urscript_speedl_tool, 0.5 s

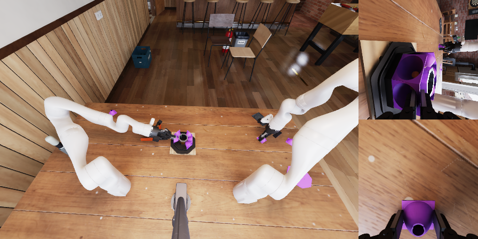R 582 796 466, 0 100 0, 86 0 51, 45. L -45 742 439, 91 40 -5, 40 -92 -4, 5. Camera 819, 0 79 62, 100 0 0

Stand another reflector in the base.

speedl(in_tool([0.000, 0.000, 0.000, 0.00, 0.00, 0.00]), a=5) # right
rq_move(134) # right
speedl(in_tool([0.000, 0.000, -0.001, 0.00, 0.00, 0.00]), a=5) # left
rq_move(196) # left
